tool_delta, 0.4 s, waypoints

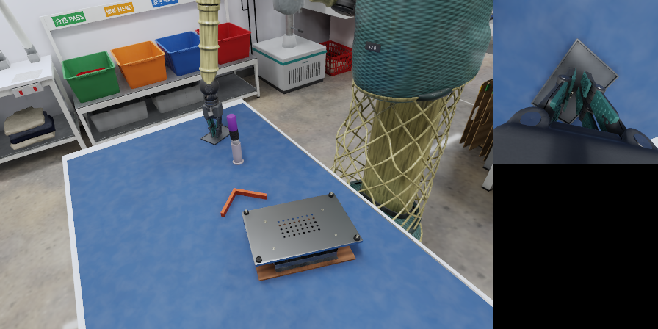R -221 804 1298, -2 100 -6, -95 0 30, 13. Base. Camera 831, -6 61 79, 100 9 0

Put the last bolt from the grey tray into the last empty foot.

R500500506500500500500 B500500500
